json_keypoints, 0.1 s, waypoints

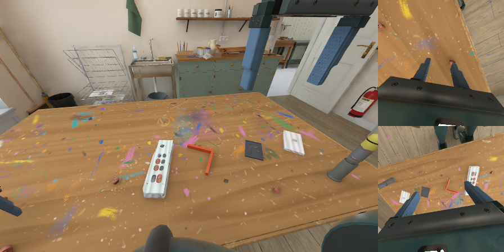R 291 -196 1184, 1 0 -100, 0 100 0, 110. L 306 403 879, -3 -13 -99, -74 67 -7, 50. Base. Camera 115 -16 1246, 79 -15 -60, -18 -98 0
{"right": {"points": [290.6, -196.2, 1304.1, 291.2, -261.4, 1184.2, 291.4, -131.4, 1184.0]}, "left": {"points": [309.4, 418.7, 998.4, 280.0, 426.4, 877.1, 332.1, 379.7, 881.8]}, "base": [0.0, 0.0, 0.000]}

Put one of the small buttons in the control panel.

{"right": {"points": [290.8, -196.3, 1303.9, 291.4, -261.6, 1184.0, 291.6, -131.6, 1183.8]}, "left": {"points": [296.4, 455.1, 984.4, 270.0, 475.9, 863.9, 319.1, 425.9, 865.0]}, "base": [-0.1, 0.1, 0.000]}
